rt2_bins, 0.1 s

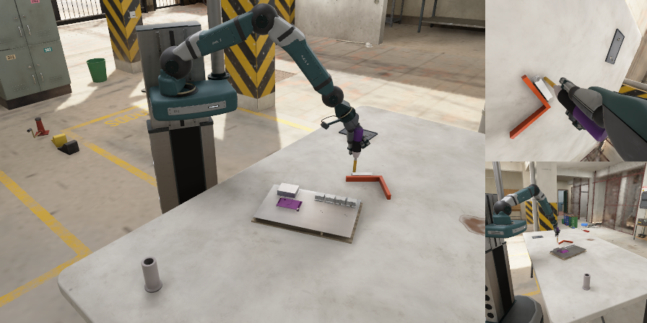R 357 624 129, 77 33 -54, -63 52 -58, 0, tips 71 93 78, 22 46 84, 5 40 72. Base. Camera 1520 -132 815, -85 21 -48, 26 96 -4

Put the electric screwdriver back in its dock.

0 128 128 132 128 128 128 255 128 128 128 128 128 128 128 128 128 128 128 128
